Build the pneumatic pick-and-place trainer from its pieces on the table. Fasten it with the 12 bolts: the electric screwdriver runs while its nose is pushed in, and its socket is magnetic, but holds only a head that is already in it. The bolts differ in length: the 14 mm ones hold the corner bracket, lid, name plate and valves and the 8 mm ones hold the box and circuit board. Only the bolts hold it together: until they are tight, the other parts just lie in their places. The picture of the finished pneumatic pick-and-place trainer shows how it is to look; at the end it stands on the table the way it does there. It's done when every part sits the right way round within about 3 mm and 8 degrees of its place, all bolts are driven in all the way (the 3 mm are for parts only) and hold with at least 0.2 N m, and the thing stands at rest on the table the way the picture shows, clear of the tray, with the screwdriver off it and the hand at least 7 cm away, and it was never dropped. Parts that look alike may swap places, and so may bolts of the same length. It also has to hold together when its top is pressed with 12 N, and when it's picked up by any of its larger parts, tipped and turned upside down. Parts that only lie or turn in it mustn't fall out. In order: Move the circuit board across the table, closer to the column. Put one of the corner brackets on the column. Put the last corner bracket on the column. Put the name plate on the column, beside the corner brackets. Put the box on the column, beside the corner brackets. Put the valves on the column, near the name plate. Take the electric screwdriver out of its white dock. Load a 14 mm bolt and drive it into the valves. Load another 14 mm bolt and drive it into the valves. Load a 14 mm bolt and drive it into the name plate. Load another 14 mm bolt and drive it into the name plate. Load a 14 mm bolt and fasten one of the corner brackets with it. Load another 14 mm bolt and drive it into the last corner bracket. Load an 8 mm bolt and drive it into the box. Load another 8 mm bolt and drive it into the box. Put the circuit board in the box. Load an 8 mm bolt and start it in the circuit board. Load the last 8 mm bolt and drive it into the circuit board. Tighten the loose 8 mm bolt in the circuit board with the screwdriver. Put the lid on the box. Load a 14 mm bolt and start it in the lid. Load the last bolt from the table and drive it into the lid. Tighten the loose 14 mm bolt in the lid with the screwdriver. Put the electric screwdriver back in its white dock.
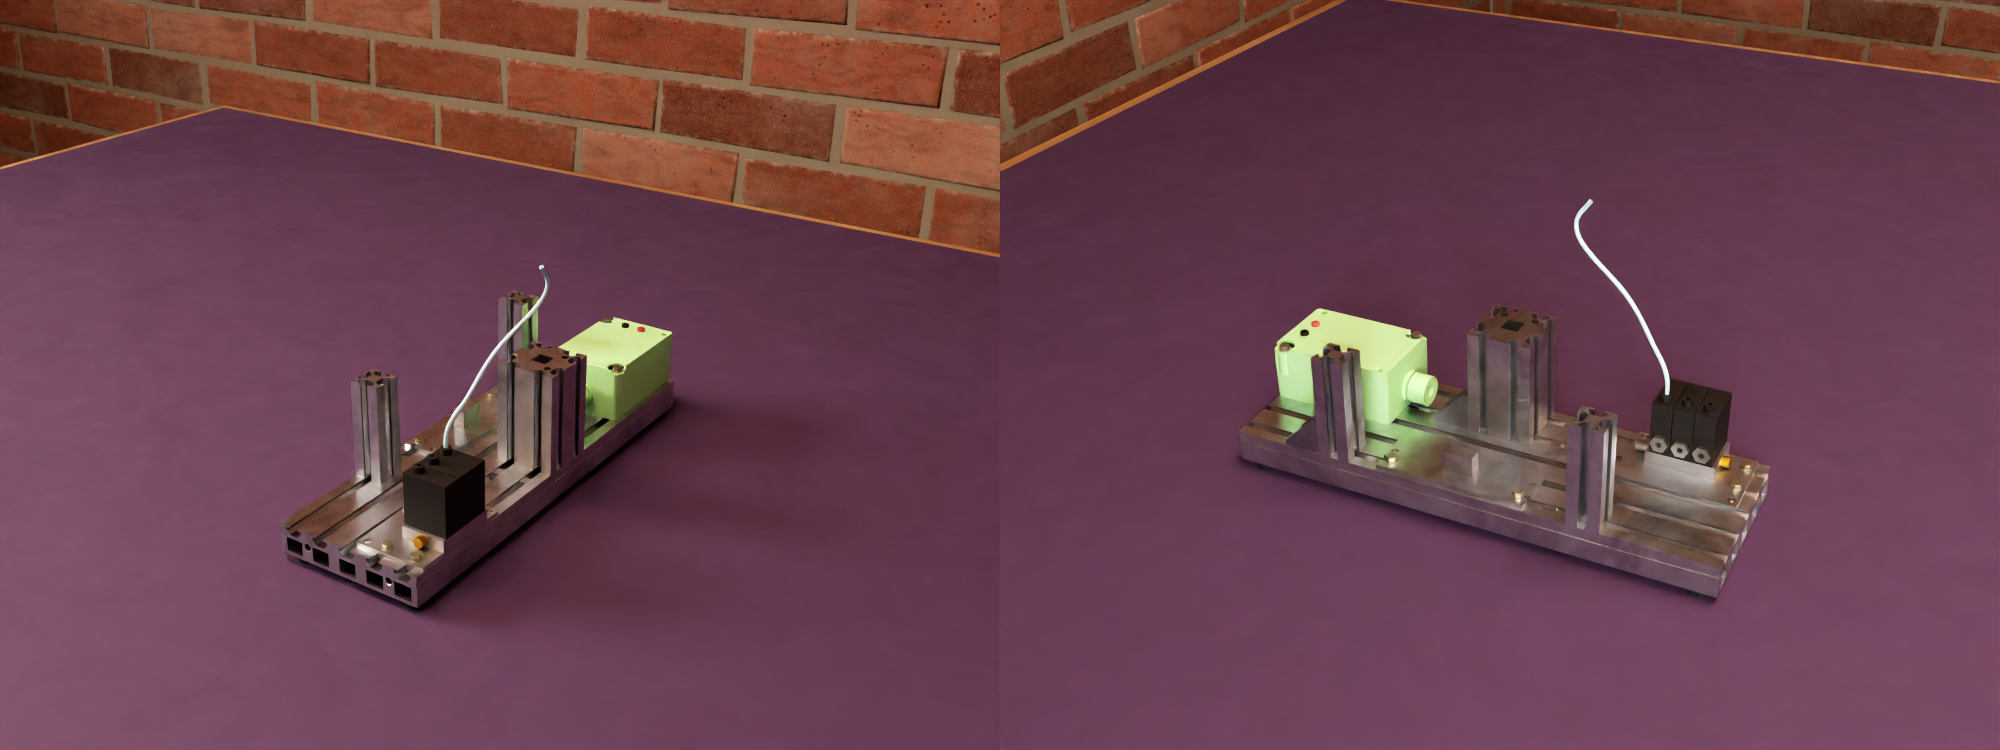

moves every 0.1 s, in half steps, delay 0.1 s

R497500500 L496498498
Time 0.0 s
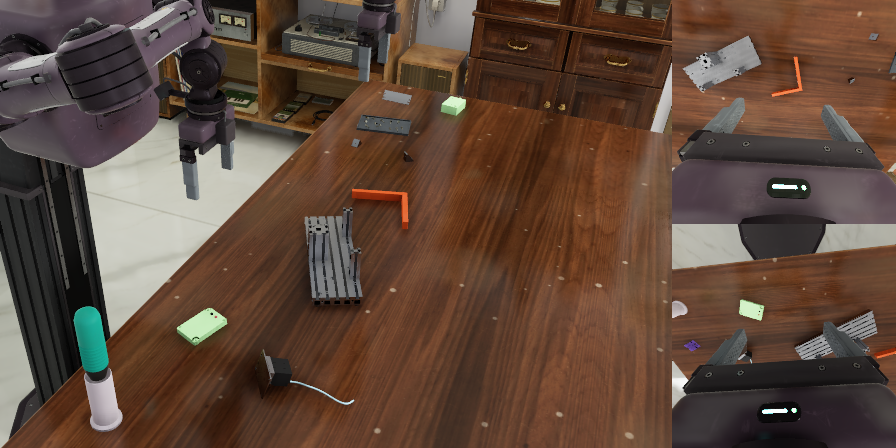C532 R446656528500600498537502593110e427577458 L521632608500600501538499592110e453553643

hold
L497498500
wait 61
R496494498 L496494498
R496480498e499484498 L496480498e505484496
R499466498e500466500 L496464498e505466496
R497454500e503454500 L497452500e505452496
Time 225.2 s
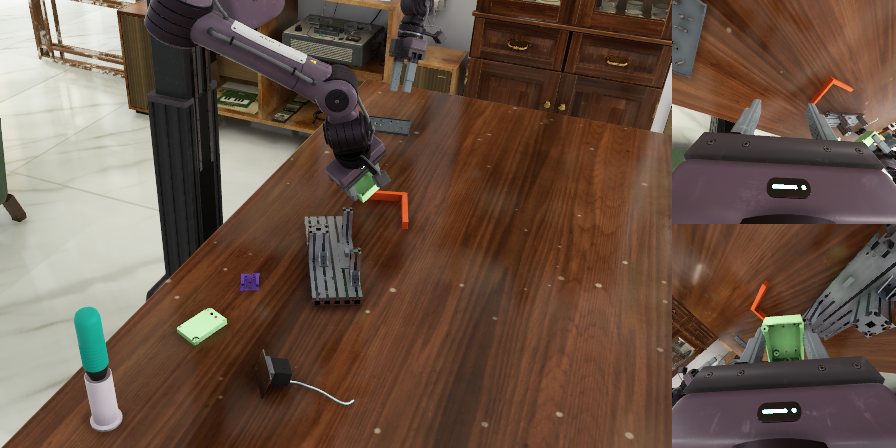C532 R516677562522584550426548452050e434584541 L544672681487592464527468409063e522589771

R458526399466540531500e511490501 L499512545529558472500
R461536405467538526500 L500508540527554479500e523492472
R462542409467536523500e521506503 L499508535525546486500
R464554415469534519500 L501506526518534490500e520480475
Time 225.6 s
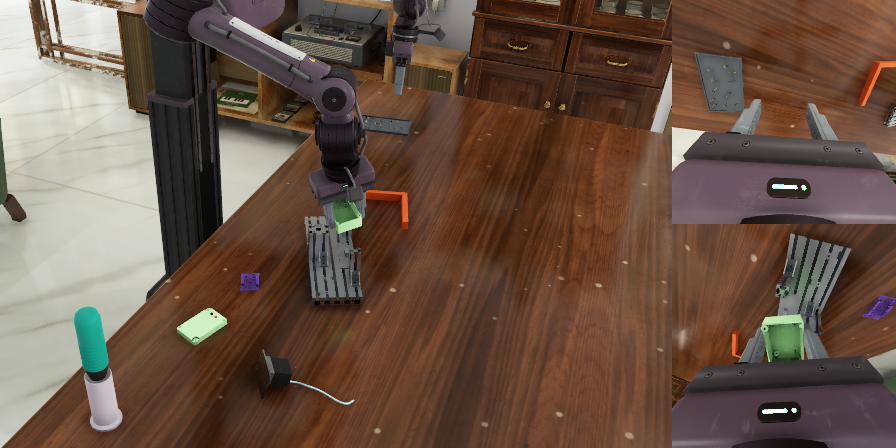C532 R507683539511596524407518470050e435582541 L544675691496599488480488403063e527588766

R466568424472532516500 L499506517512520495500
R479568447479522510500 L499498508506510498500
R489566475487512503500
R498552494493504501500
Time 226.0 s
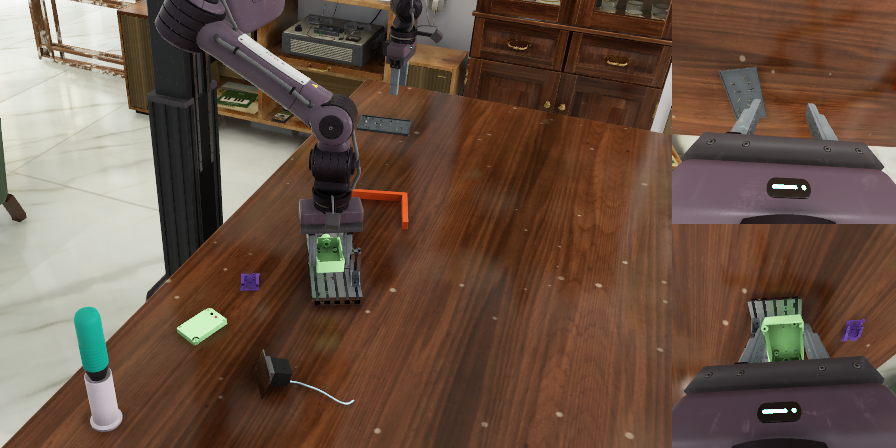C532 R500697522502600503401502490050e439587542 L544676694500600499462499408063e529585763

R500532500
R500514503
R498504504
hold
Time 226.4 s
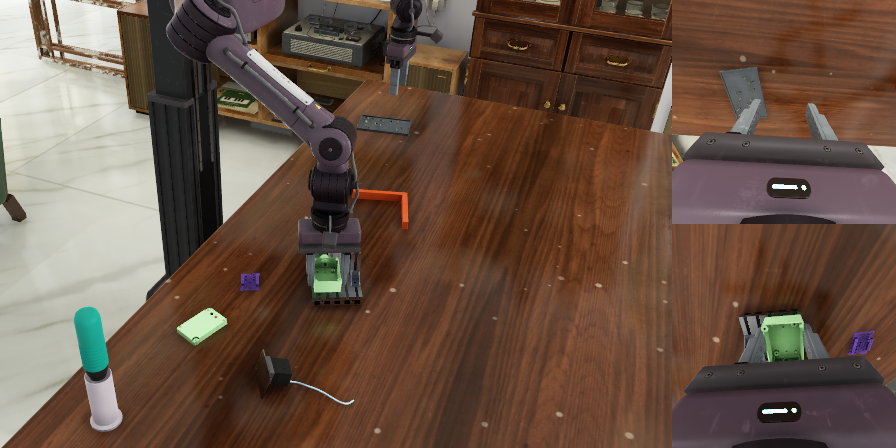C532 R499705521501600500400501492050e443591543 L544676694500600499461499408063e529585763

L498500501
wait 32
R498500501
R500506500503500500500
R500510500
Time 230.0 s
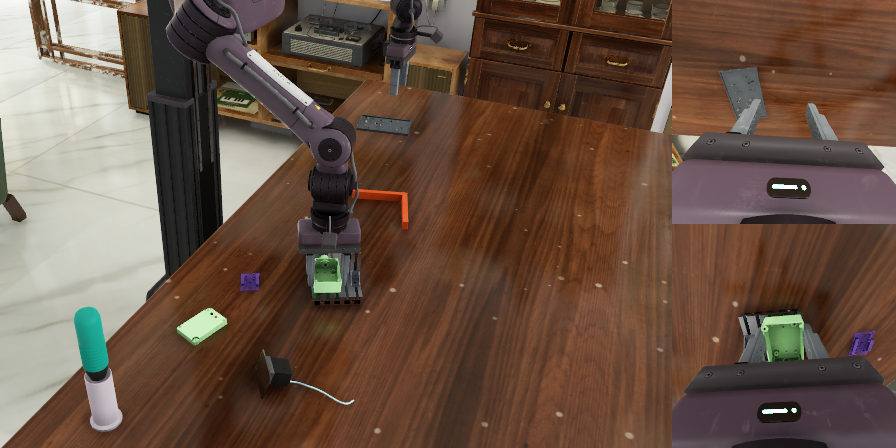C532 R499705521501600500400501492050e443591543 L544676694500600499462499408063e529585763

R500510500502500499500
R498506501
R498502504
R498502504
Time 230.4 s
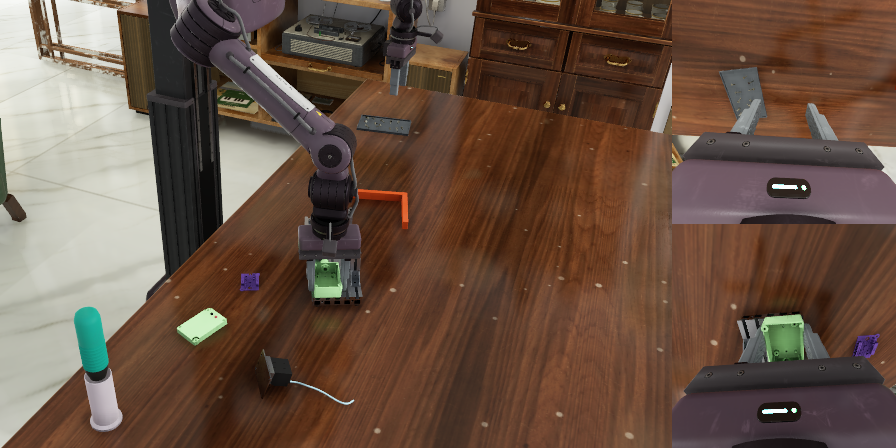C532 R500708521502600502400502492050e444592543 L544676694500600499462499408063e529585763

R497502503
R498504504
R498506504
hold
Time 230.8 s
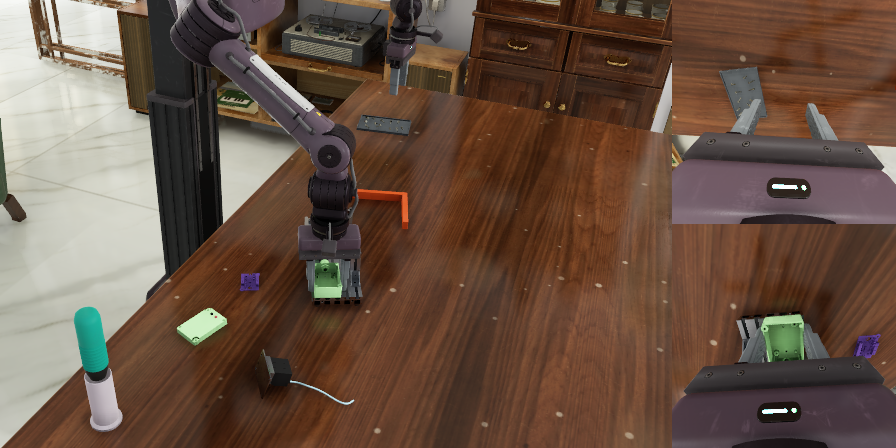C532 R500708521502600501400502492050e444593544 L544676694500600499462499408063e529585763

R497506503503500500500
hold
hold
hold
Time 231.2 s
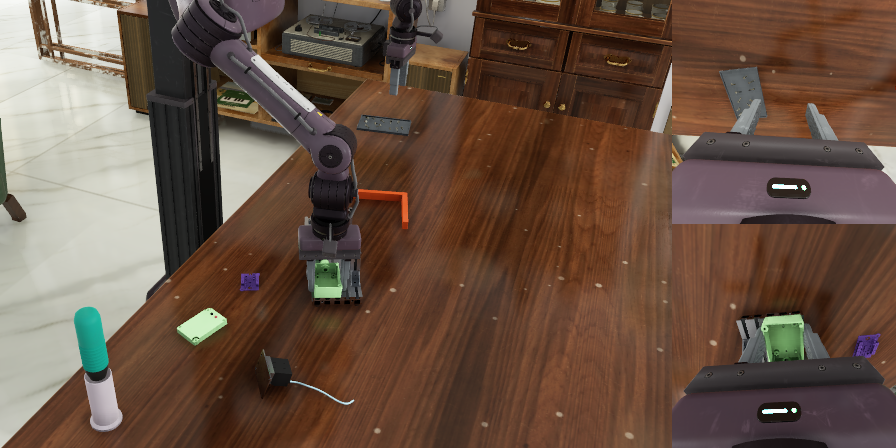C532 R500708521501600502400501492050e445593544 L544676694500600498462499408063e529585763

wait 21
R498504504
hold
R497502505
hold
hold
R498504504
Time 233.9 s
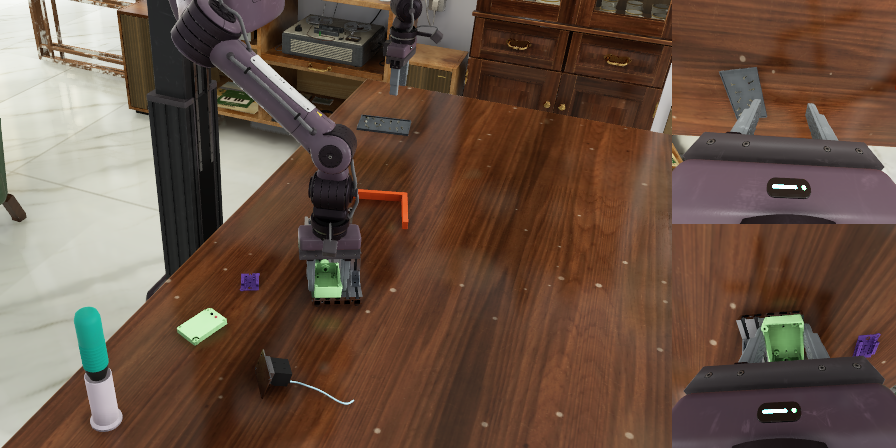C532 R500708521501600502400502492050e444593544 L544676694500600499462499408063e529585763

R497502505
hold
hold
R500500503
R500500506
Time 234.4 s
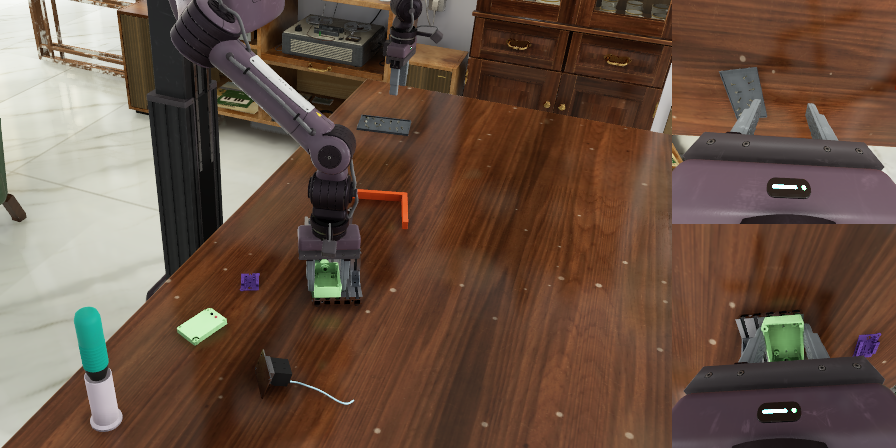C532 R500708522502600502400502492050e444593544 L544676694500600499462499408063e529585763

hold
R498500504
R497502503
R497502500
hold
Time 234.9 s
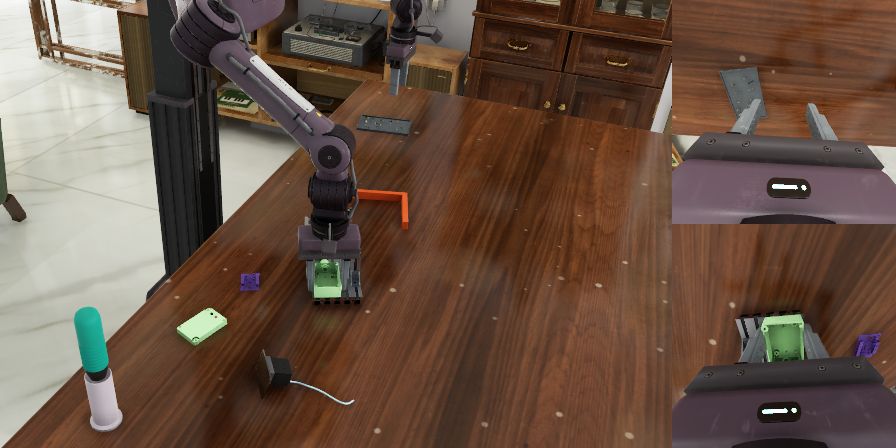C532 R500708522502600502400502492050e444593544 L544676694500600499462499408063e529585763

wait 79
R497502503
hold
hold
R497502503500500500514
R497502503500500500509
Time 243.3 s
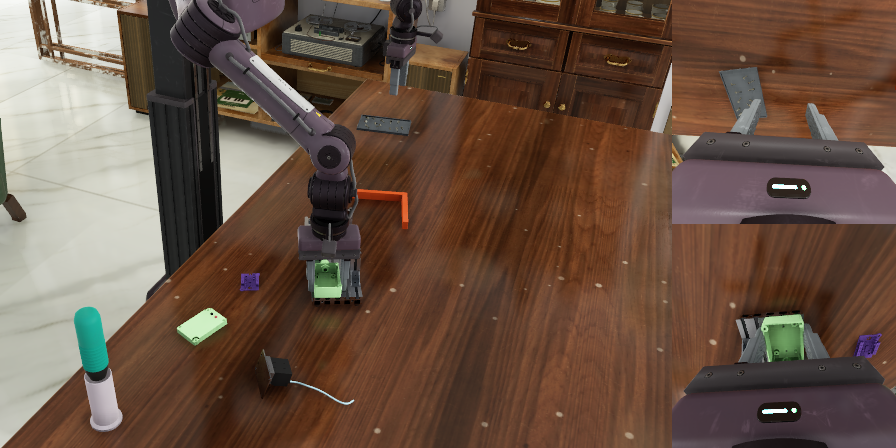C532 R500708522502600502400502492050e444593544 L544676694500600499462499408063e529585763

hold
R497502503501500502500
hold
hold
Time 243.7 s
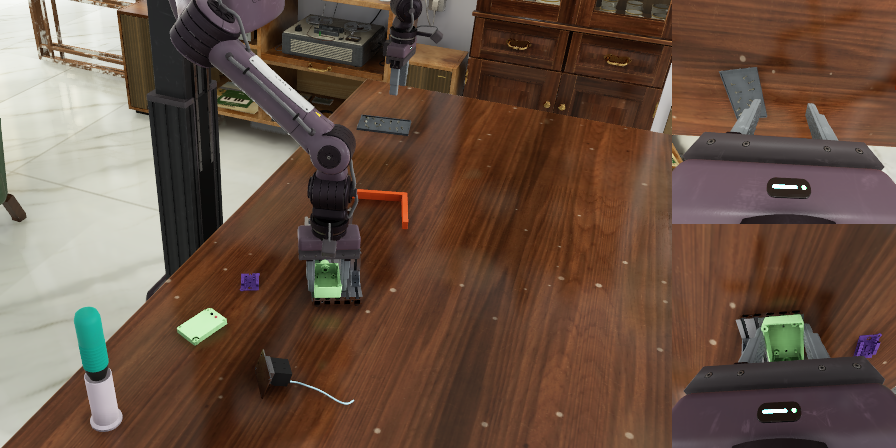C532 R500709522502600502400502492056e444593544 L544676694500600499462499408063e529585763

R497494503
R497482503
R498466501
R500446503
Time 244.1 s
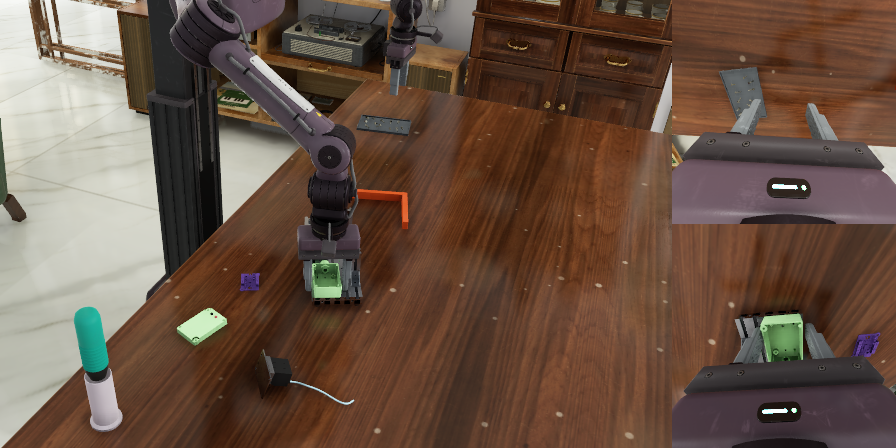C532 R499708522501600502400502492059e444592543 L544676694500600499462499408063e529585763

R501434504500506500491
R502440506500522497500
R503454510502540496500
R505462515503554495500
